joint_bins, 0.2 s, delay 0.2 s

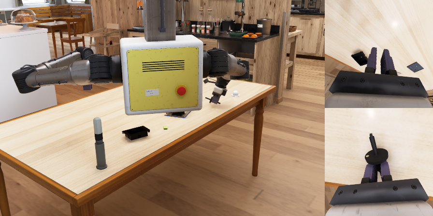R joints 69 39 -87 41 103 -62 116, 664 -420 35, 15 26 -95, 87 -50 0, 12. L joints 64 66 -59 121 85 -101 -48, 428 330 243, 0 0 -100, 98 -17 0, 14. Torso joints 322. Base. Camera -1300 159 733, 93 -12 -34, -13 -99 -3

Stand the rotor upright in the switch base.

134 131 118 133 135 129 131 1 138 129 121 128 133 128 129 37 144 128 128 128
